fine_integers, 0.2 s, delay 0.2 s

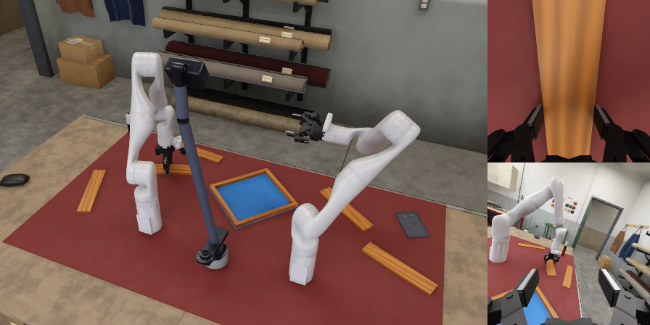R 482 -134 1139, 0 100 0, 94 0 34, 85. L 427 453 780, 0 0 -100, -93 -36 0, 71. Camera -997 -499 2074, 74 29 -60, 37 -93 1
48239,-13398,113879,-10234,-14636,-14591,8532,42742,45273,78043,-25925,17736,3,7055

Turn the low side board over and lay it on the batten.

47152,-13467,112436,-10652,-14098,-14066,8531,42812,45269,78962,-25939,17724,21,6476
